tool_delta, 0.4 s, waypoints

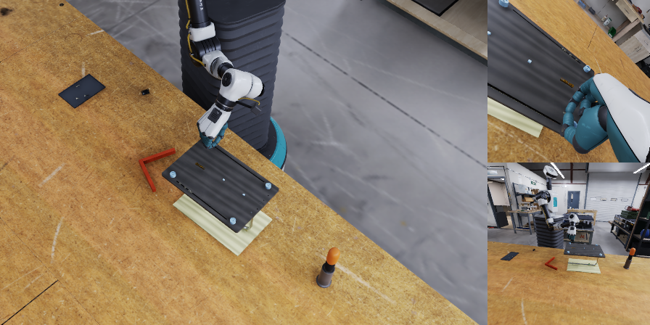R -19 1504 1134, -1 100 -1, -66 -2 -75, 0, tips 18 39 107, 19 52 108, 6 44 69, -10 41 61, -21 40 55. Base. Camera 1703, 4 81 58, 100 -5 0

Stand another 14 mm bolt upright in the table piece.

R505495520499501498500t500502499i501497498m500500500r500500500l500500500 B500500500
